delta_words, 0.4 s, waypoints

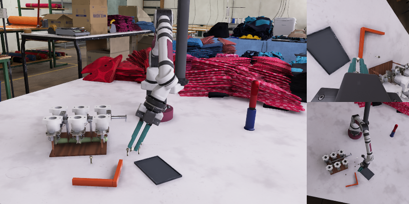R -54 419 845, -42 90 -13, -91 -41 5, 11. Camera 495, 1 30 95, 100 -3 0

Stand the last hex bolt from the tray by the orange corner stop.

R left 30 down 5 near 5 tipnear 19 cw 19 tipleft 1 close 11
